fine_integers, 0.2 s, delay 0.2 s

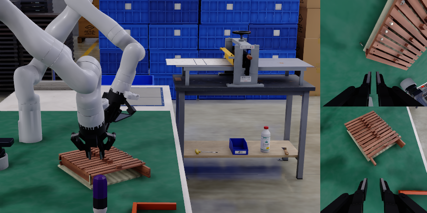R 416 -317 171, 0 50 -87, 100 0 0, 28. L 407 130 127, -38 -8 -92, -42 -87 25, 10. Camera 585 -1731 669, 2 97 -24, 100 -2 0
41550,-31670,17085,-19271,-19245,-5144,2811,40667,13047,12710,28316,-7105,-5287,1035

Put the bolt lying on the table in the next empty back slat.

41551,-31673,17093,-19273,-19246,-5151,2811,44113,13250,10883,31284,-790,-2036,1035
